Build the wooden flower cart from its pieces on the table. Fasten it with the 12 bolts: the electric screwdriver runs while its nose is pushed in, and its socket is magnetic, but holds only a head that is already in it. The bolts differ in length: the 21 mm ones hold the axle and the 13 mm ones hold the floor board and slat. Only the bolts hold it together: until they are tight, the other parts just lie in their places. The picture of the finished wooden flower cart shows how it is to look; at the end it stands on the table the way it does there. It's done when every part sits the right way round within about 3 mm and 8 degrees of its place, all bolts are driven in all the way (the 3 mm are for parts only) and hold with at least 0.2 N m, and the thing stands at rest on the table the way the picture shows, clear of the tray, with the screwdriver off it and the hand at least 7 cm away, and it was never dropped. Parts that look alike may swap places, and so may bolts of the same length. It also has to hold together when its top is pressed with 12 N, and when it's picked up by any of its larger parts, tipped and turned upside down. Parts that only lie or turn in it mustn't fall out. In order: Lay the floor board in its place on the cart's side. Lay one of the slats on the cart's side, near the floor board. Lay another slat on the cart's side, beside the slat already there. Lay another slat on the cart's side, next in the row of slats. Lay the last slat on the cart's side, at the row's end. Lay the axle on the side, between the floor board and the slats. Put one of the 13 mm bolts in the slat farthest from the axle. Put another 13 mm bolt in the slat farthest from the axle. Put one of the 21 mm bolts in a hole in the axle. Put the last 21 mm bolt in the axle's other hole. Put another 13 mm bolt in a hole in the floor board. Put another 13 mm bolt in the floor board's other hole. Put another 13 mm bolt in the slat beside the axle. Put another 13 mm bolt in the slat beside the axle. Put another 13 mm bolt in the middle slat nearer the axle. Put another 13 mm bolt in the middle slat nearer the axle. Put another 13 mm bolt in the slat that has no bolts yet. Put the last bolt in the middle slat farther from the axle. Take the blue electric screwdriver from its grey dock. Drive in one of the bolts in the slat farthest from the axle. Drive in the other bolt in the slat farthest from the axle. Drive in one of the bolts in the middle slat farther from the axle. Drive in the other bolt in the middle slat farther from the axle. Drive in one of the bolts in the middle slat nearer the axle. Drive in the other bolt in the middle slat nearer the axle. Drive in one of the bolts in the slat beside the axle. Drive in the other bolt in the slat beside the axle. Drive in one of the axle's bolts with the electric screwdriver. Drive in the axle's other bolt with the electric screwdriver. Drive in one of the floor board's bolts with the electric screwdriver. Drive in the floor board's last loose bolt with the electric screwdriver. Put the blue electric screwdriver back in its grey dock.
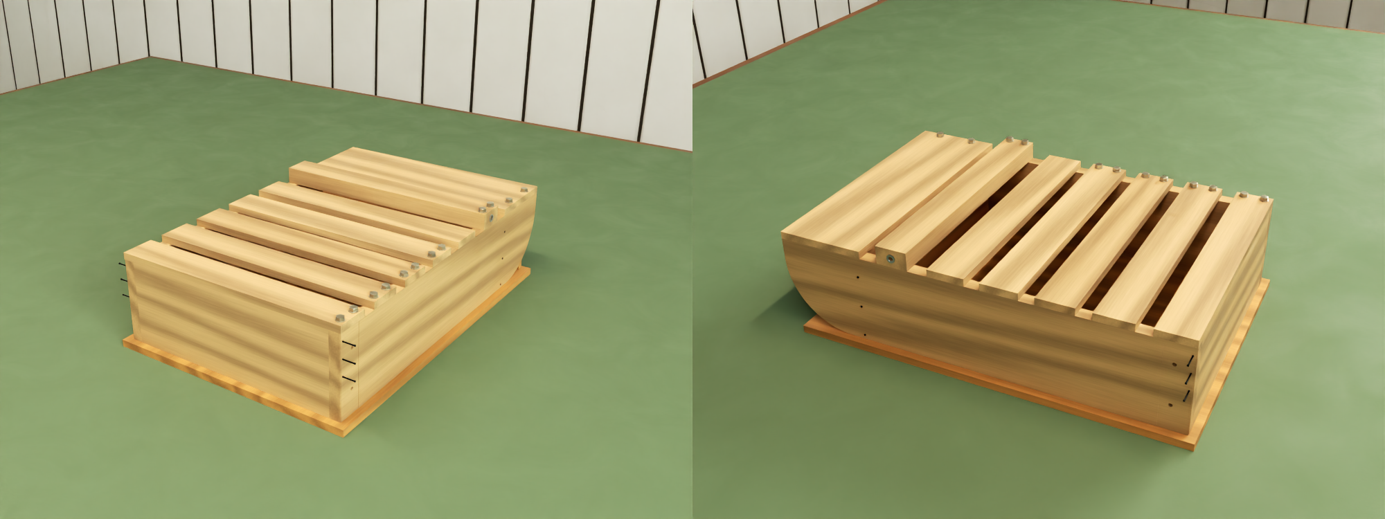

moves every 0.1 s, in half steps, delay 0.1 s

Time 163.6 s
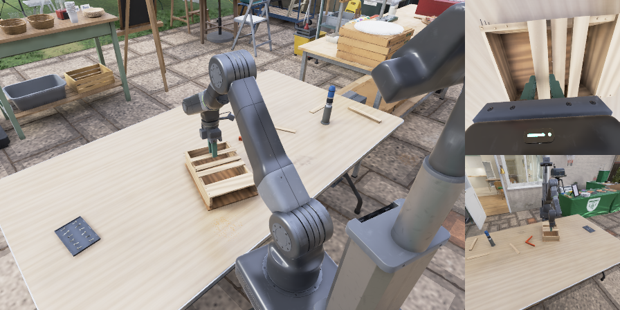C537 R479698510504599490540489409027e499582447

hold
hold
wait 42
R503500500
R504504502
R504506502
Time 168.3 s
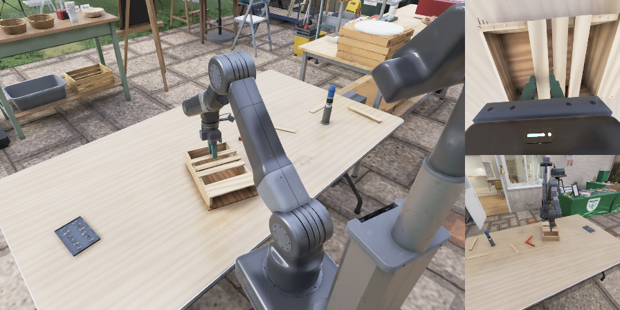C537 R479699510504599489540489409027e499582448

R503506500
R503504500
R503504500
R502504499
R502504499
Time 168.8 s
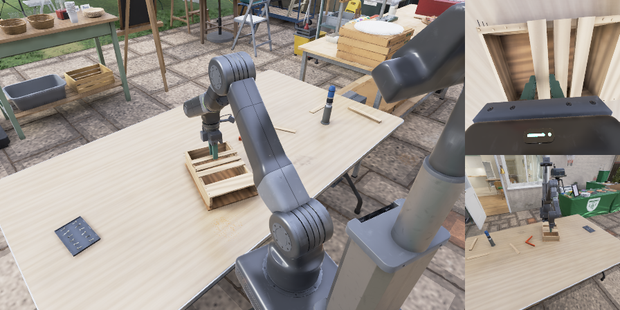C537 R480701510504599489540489409027e499583448

R502504499
R502498499
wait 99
R502500499500500500514
R502500499500500500512
hold
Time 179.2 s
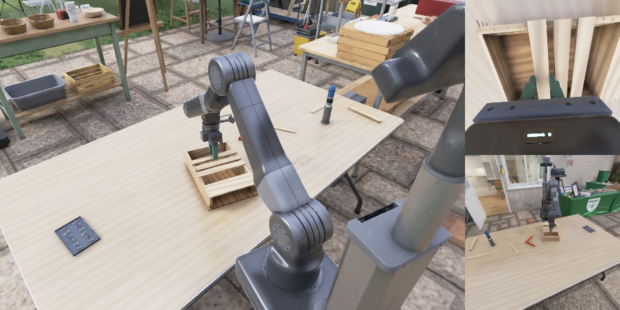C537 R480701510504599490540489409041e499583448

hold
R500496497
R500492497
R500488497
R500482500503500500500
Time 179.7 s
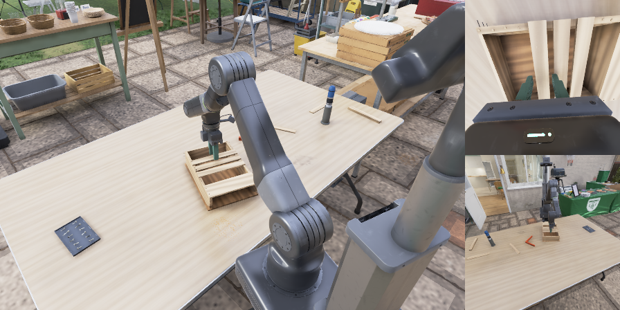C537 R480700510504599489540489409039e499583448

R500476500
R500472500507500502500
R501474502509500506500
R500482500512500506500
R498488501514500505500
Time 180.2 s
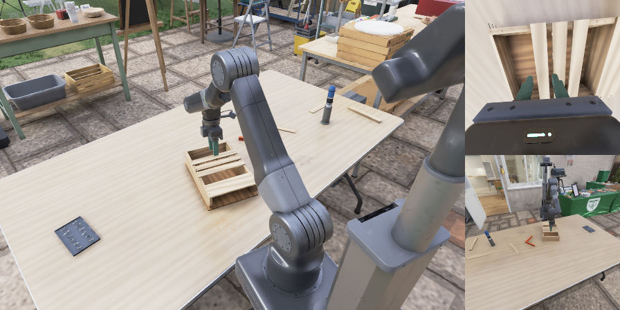C537 R480695511501600495540495409039e501579445

hold
R500496500504500502500
hold
hold
hold
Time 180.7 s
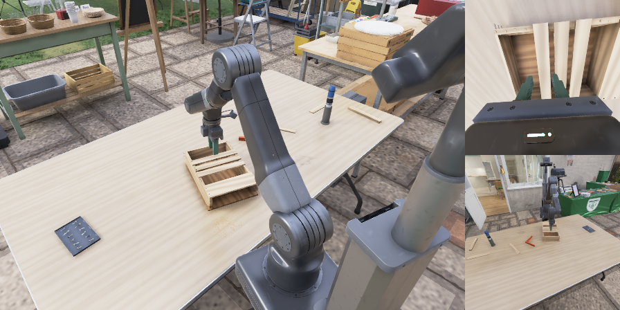C537 R480694511499600501540501408039e502576442

hold
B501498500
B502491500
B504482500
B506472501
B509464501
B511456501
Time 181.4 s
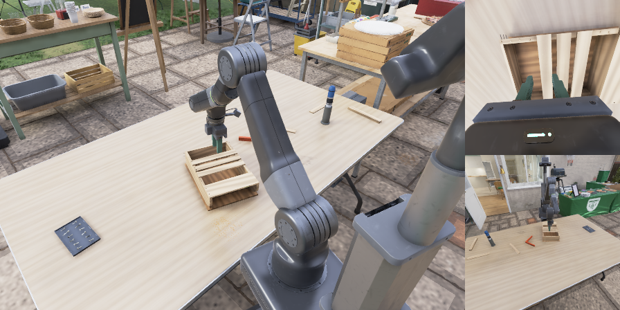C537 R486694516500600501540501408039e510576450

B512450500
B513444501
B515439501
B516435501
B516433501
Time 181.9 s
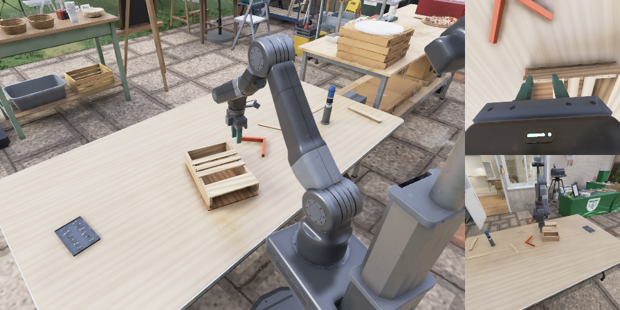C537 R506694533500600501540501409039e529576465

B517432501
B517431501
B516432501
B515435501
B515439501
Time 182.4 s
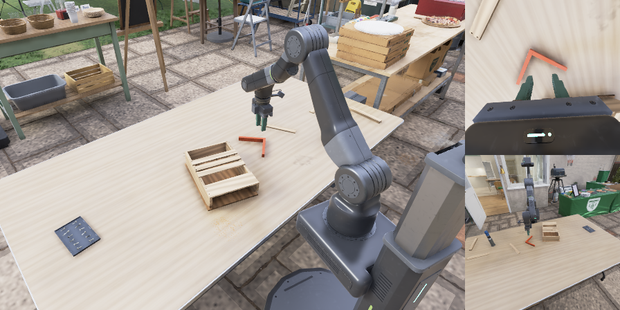C537 R537694559499600500541501409039e563576493

B514444501
B512450501
B510456501
R499498496 B509464500
B507472500
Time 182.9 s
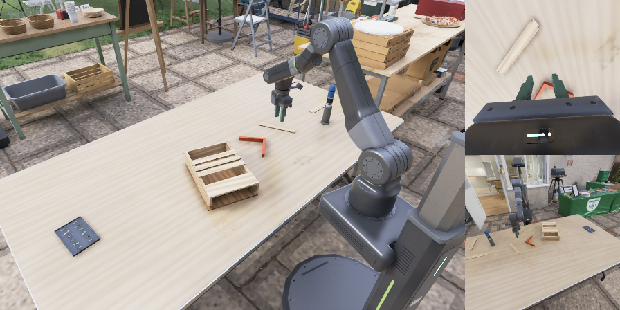C537 R559694577499600500541501409039e583576510

B505481500
B502491500
hold
hold
hold
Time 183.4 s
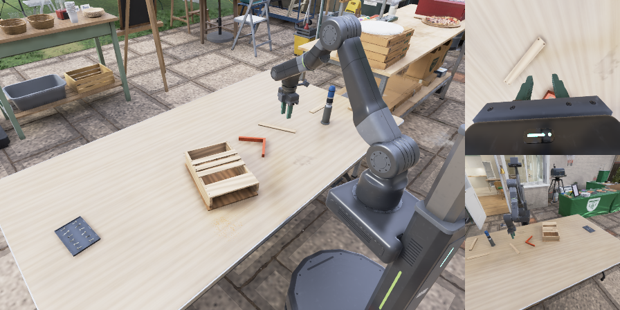C537 R564694582499600500541501409039e587576513

hold
hold
hold
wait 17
R502498499500502503500
R503498500498506504500
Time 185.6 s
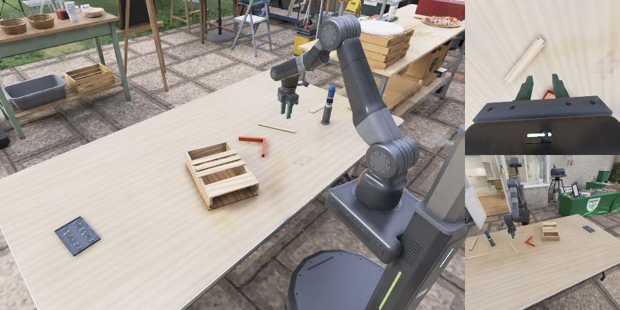C537 R564694581499600500541501409039e587576513

R505500504496510511500
R506502508493516518500
R510504513492526526509
R511508514491534534500
R512512516493538540500
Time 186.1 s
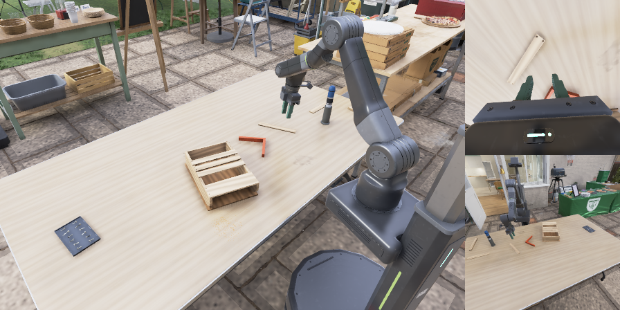C537 R565695584483599496526501403039e593577518

R510514517495538544500
R509514518498540544500
R509516518501540544500
R506520518504540545500
R504522519507538542500
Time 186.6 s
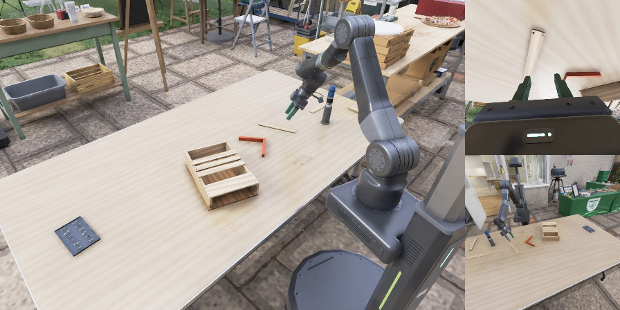C537 R567699588449586504493501400048e603578523

R506524518508536537500
R505526514510530530500
R506528508510522523500
R504524505506514515500
R501518502504508509500
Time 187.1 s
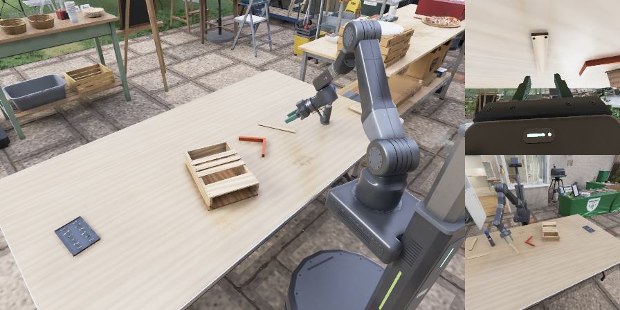C537 R568706593430566528463501407048e612584531

R502512499
R500508497
hold
hold
hold
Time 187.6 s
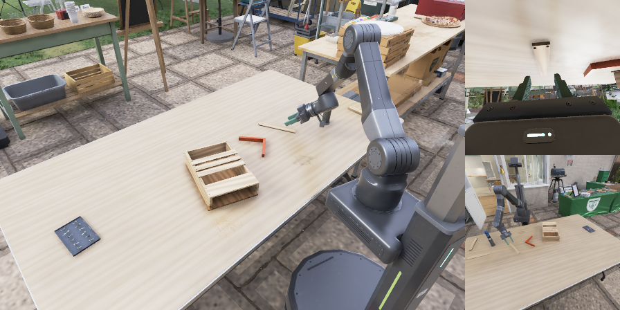C537 R569709594429563532460501408048e614587533

hold
hold
R500498497
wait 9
R499500498
R497504500
R494510499
R489520498
R487526500
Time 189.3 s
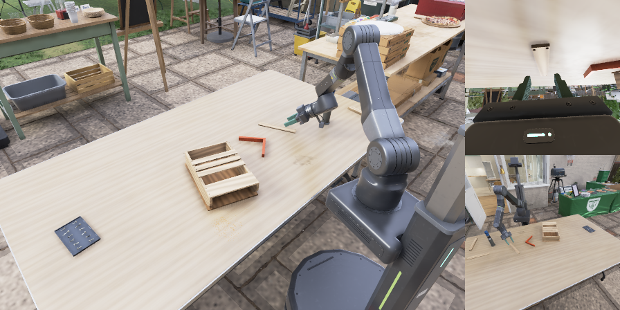C537 R568711594429563532460501408048e613588534

R487528502
R488526504
R488522501
R490516503
R493508500
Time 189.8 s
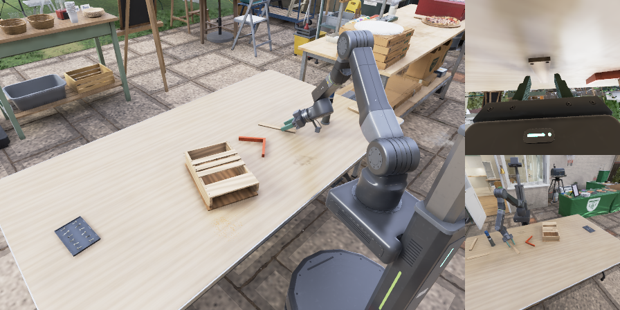C537 R565718595429563532460501408048e611594538

R494504499
hold
hold
R502498499500500500460
R500498497498500501460
R499498498500500500460
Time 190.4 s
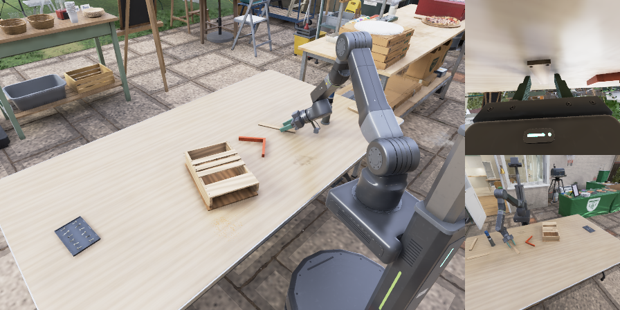C537 R564719595429563531460501408048e610595538

R499500498500500500460
R500498497500500500473
hold
hold
hold
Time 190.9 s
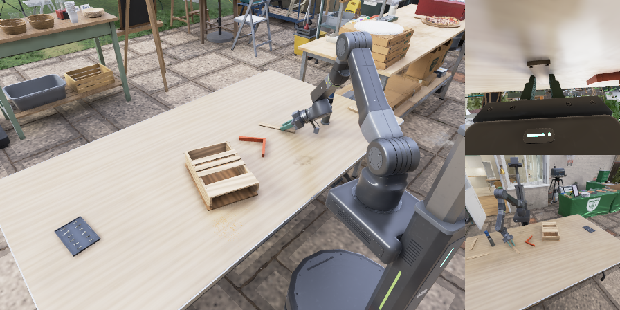C537 R564719595429563531460500408027e610595538

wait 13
R499492498
R499484498
R498474497499500498500
R497462492498498494500
R495446486497494490500
R493432480494492485500
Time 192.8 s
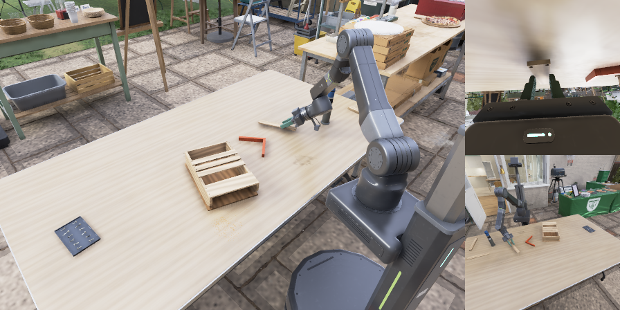C537 R563713594430565530461500408027e609588533

R488424471490490477500
R485422461491486472500
R481420452490484467500
R479418448489484466500
R477418450491484464500
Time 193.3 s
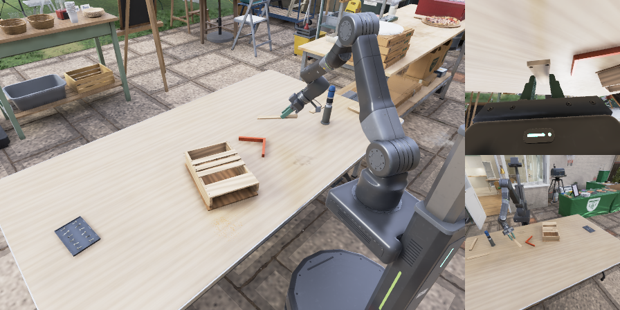C537 R560692585444582516472500404027e601570513

R475422451492484466500
R475426447493484465500
R473430441493484465500
R473434438493484465500
R473438438495484464500
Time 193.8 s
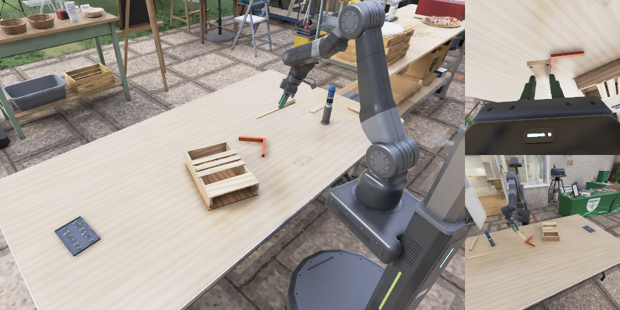C537 R553673570472596504487501401027e595561496

R469442439496482465500
R463444435498482464500
R463448431498484464500
R460450427499484466500
R462454423502484466500
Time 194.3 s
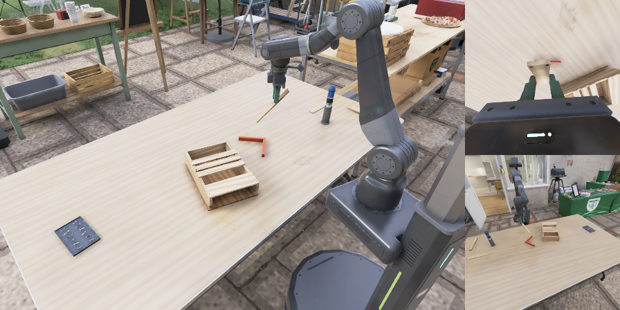C537 R545659555501600501501501400027e590558486

R465458421502484466500
R464464422503484465500
R462474423503484465500
R460484420503484465500
R460492420506484465500
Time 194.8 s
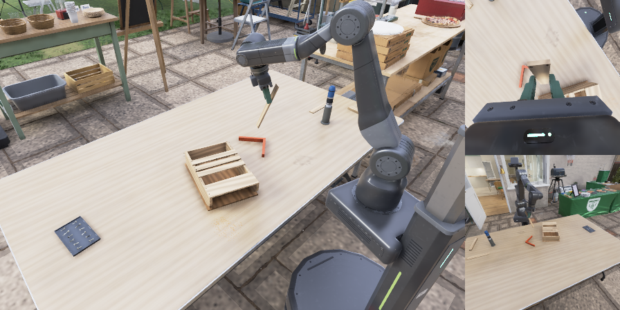C537 R535649534532594507517501401027e580559475

R459502423506484465500
R459510429507484467500
R459524436509484468500
R461534442509486468500
R467548453509488473500
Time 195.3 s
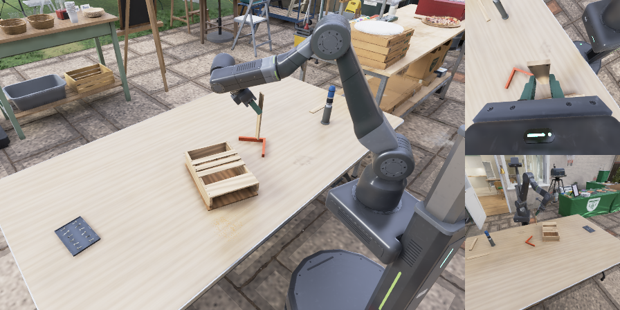C537 R523651515558579520532501405027e564566466

R471562462509488478500
R476574468506492485500
R479580476504494489500
R484578482
R487574490
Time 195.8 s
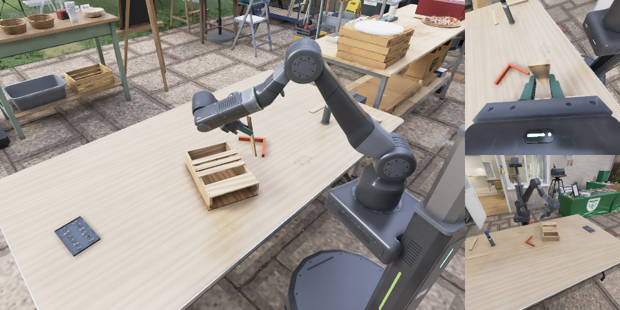C537 R514670504570564531541500409027e545583460

R488566491
R488558494
R490544493
R492532493
R496518495
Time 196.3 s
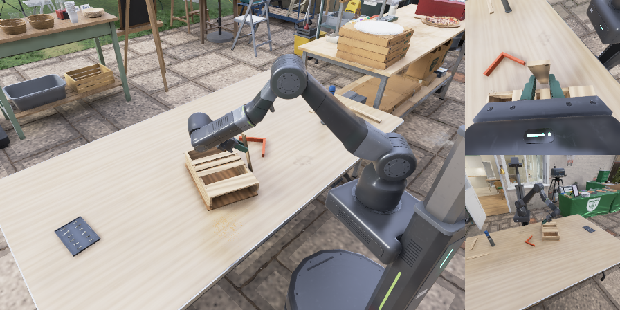C537 R511686502570564531541500409027e538592460

R498512497
hold
R502500499
hold
hold
hold
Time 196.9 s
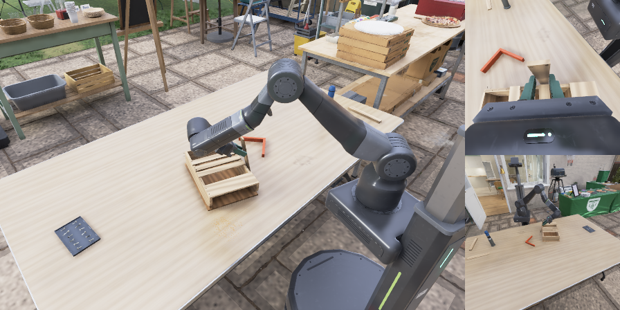C537 R510688501570565531541500409027e537593460

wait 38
R502498499
R498498497
R495500494500502503500
R495504494
R498506497
R499506498
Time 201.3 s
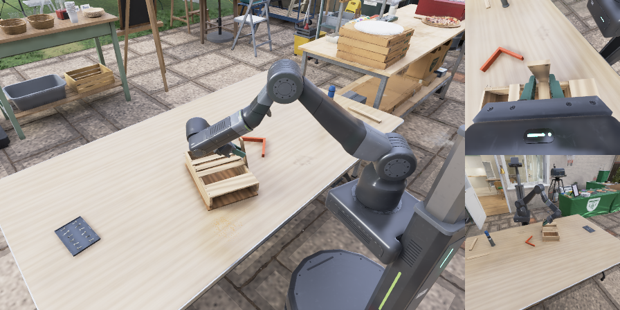C537 R509689501569565531540501408027e536594459

R499506498
R500506500
R502504499
R502504499
R502498499
hold
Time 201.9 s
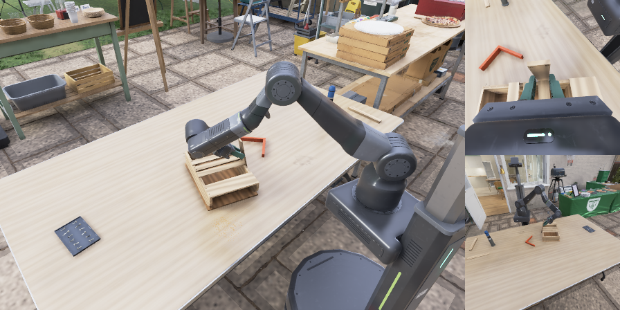C537 R508690500569565531540501408027e536595459

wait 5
R502498499500500500521
hold
hold
hold
hold
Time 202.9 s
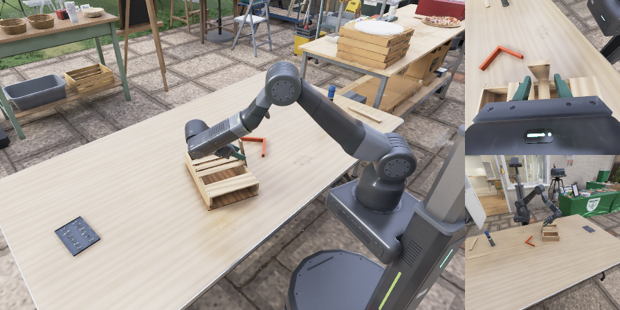C537 R508690500570565531540501408048e536595459

hold
R502496499
R499490498
R494482495500500503500
R488470491499500506500
R486460491496500511500
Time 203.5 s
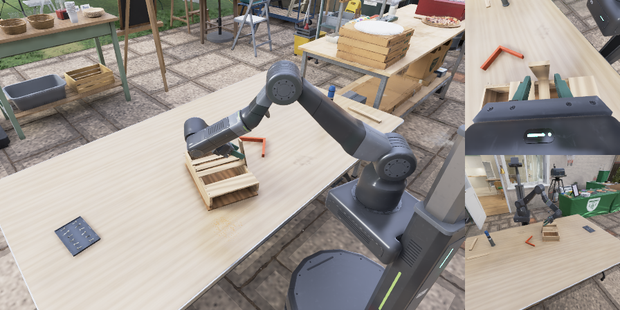C537 R507688500569566530540501408048e536594459

R484450492492498519500
R485444494488500527500
R495448496483500538500
R503456500481500547500
R511460504479500551500
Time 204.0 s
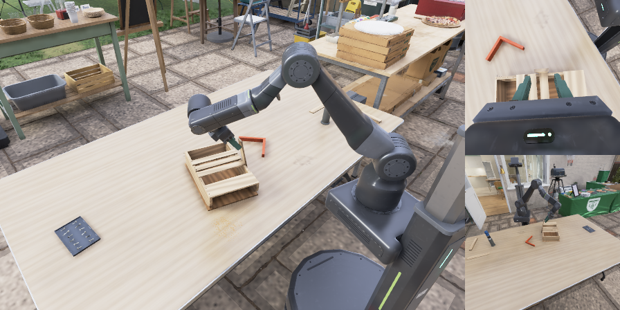C537 R503674498546586521540501408048e551576460

R516466505478500554500
R522476509478500554500
R528484511478500554500
R532492513475500554500
R536496511475500554500
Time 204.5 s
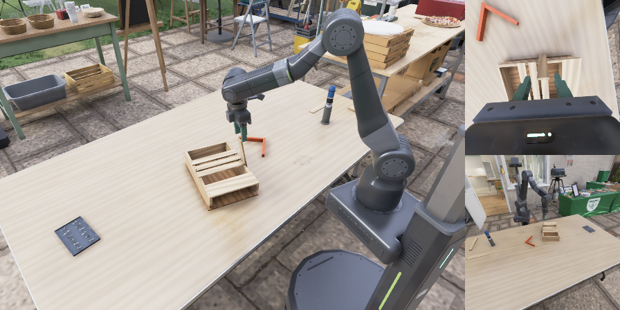C537 R509669501499600500540501408048e577558464

R533506510478500554500
R533514510478500554500
R534522512477500552500
R531526511477500552500
R526536511477500552500
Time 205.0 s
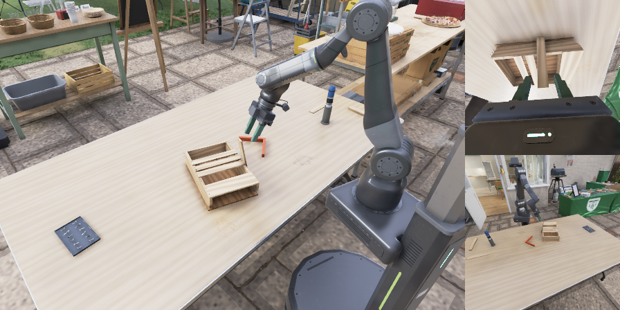C537 R517673504457588482539500408048e589553469

R522542509475500554500
R515546506477500555500
R511546504477500555500
R506548501478498554500
R502546499479498551500
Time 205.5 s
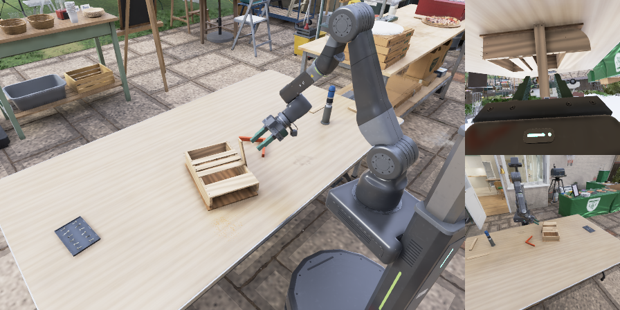C537 R521685506421552467539500408048e587563494

R500540497481498544500
R500532497487500535500
R499520496491500524500
R499510496494500515500
hold
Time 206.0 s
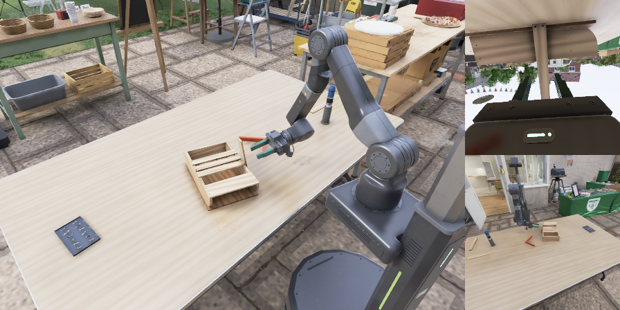C537 R521694506410520462539500408048e580588521

R502500499
hold
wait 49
R498500497
R494502495501504502500
R486506491500504503500
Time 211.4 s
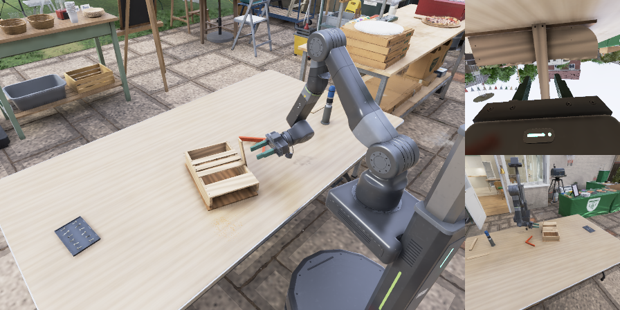C537 R521694506410519462539500408048e580588521

R479508488
R475508487
R473506488
R476506488
R479504488
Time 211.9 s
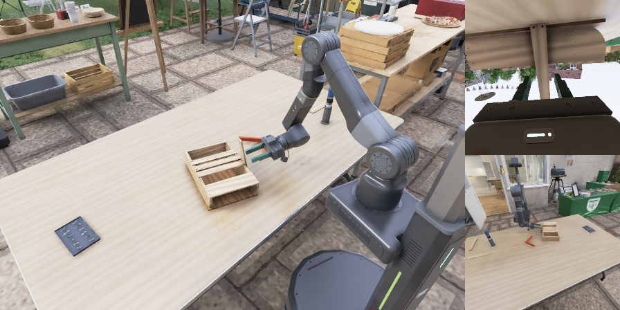C537 R515696504409518463537500407048e575591520

R486502491
R492500493
R496500495
hold
hold
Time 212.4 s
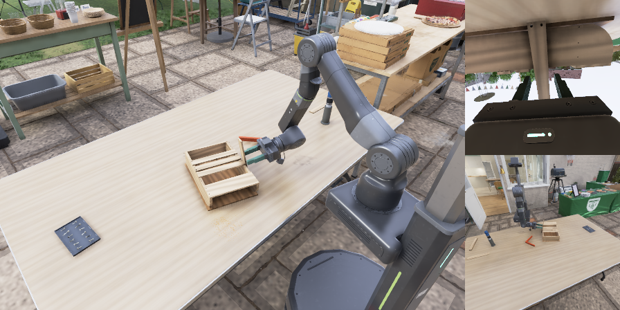C537 R511697501409518463537500407048e572592519

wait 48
R502498499500500500460
R502498499500500500460
R502498499500500500460
R502498499500500500464
hold
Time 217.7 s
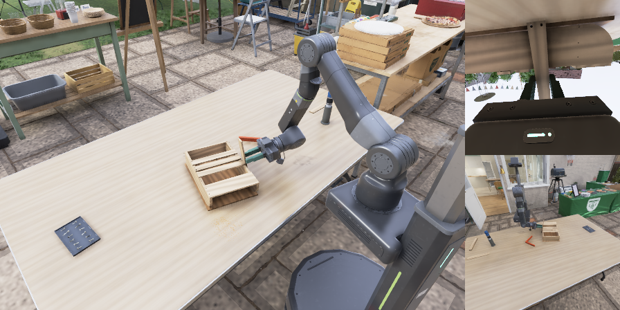C537 R511697502409518463537500407027e572592519

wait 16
R504496499
R506492501
R512482503
R519474506
R524464509
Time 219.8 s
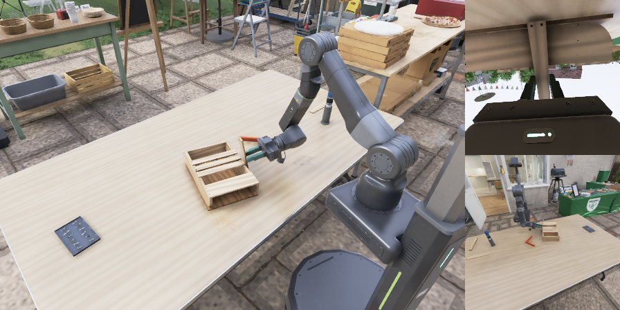C537 R513694502409518464537500407027e574589518

R528458511502496499500
R527454509503490498500
R519454506505480494500
R510458503507468490500
R498464501511458484500
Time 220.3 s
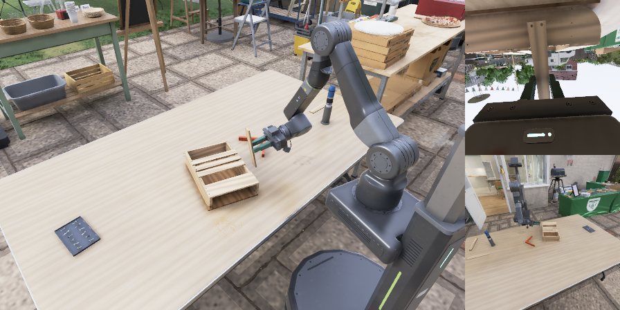C537 R518685505412521457544501410027e581579514

R489472498517448482500
R485478496520442483500
R480484497522438483500
R477486500524438485500
R477488502526438488500
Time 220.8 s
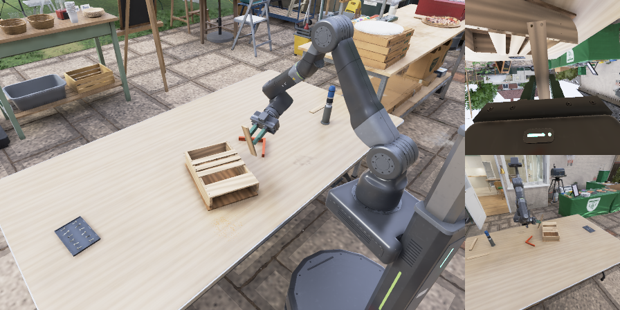C537 R515677505451544425584503446027e574575503

R475490504527438492500
R474494505526438495500
R472496509527438499500
R471498512527438502500
R472500513526438505500
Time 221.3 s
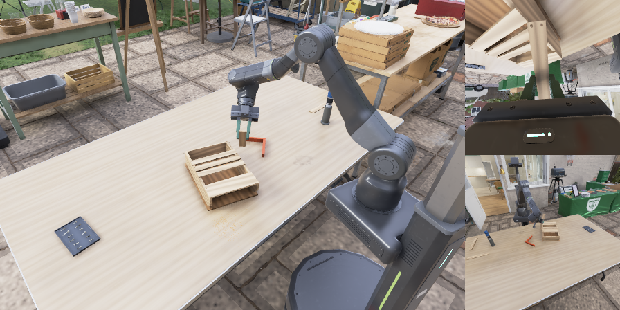C537 R507676507498565424600505502027e560583496

R472502513527438509500
R471504515527440512500
R466506515525440513500
R465508517522438516500
R463510518520438520500
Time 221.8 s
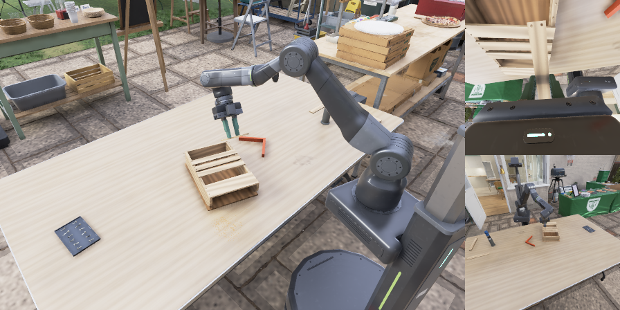C537 R500677511526581447585507552027e550588489

R465514517517440522500
R465518517515440524500
R465520517514440525500
R464522515511440527500
R464522512507440530500
